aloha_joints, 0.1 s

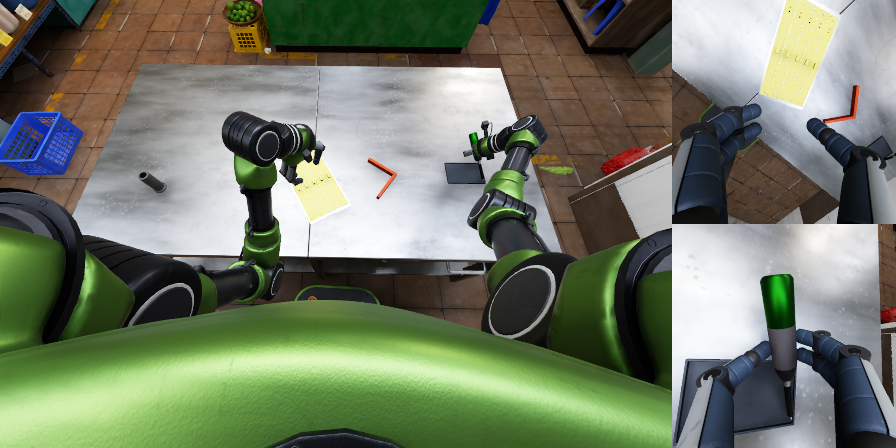R joints 30 41 47 30 -86 33, 720 -514 822, 52 -23 -82, 18 -91 36, 23, tips 0 -21 145, 12 19 146, -12 19 146. L joints -12 8 144 21 -105 160, 448 102 1045, 17 -3 -99, 70 -70 14, 50, tips 0 34 145, 12 -33 146, -12 -32 146. Torso joints 597. Base. Camera 90 1 1577, 36 2 -93, 6 -100 0
[-0.213, 0.135, 2.512, 0.363, -1.839, 2.790, 0.39, 0.000, 0.034, 0.145, 0.012, -0.033, 0.146, -0.012, -0.032, 0.146, 0.521, 0.715, 0.828, 0.526, -1.505, 0.574, 0.18, 0.000, -0.021, 0.145, 0.012, 0.019, 0.146, -0.012, 0.019, 0.146, 0.597, 0.000, 0.000, 0.000]

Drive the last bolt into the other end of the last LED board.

[-0.213, 0.135, 2.512, 0.363, -1.839, 2.790, 0.39, 0.000, 0.033, 0.145, 0.012, -0.032, 0.146, -0.012, -0.033, 0.146, 0.527, 0.701, 0.855, 0.526, -1.518, 0.574, 0.06, 0.000, 0.000, 0.136, 0.012, 0.002, 0.140, -0.012, 0.003, 0.139, 0.597, 0.000, 0.000, 0.000]
